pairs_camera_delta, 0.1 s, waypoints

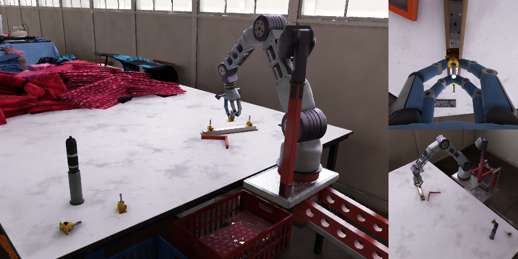R 211 -78 1882, 17 91 38, -40 -29 87, 16, tips 18 -16 146, 18 16 146, -18 6 145, -18 -5 145. Base. Camera 635, 2 -94 -33

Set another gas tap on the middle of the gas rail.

position x=-2 y=+20 z=+9 rotation rx=+0.6 ry=+2.3 rz=+0.7 grip=-14 thumb thumb_x=+0 thumb_y=+9 thumb_z=-4 index index_x=+0 index_y=-12 index_z=-5 middle middle_x=+0 middle_y=-10 middle_z=-5 ring ring_x=+0 ring_y=+11 ring_z=-5 | base forward=+0 left=+0 turn_left=+0.0
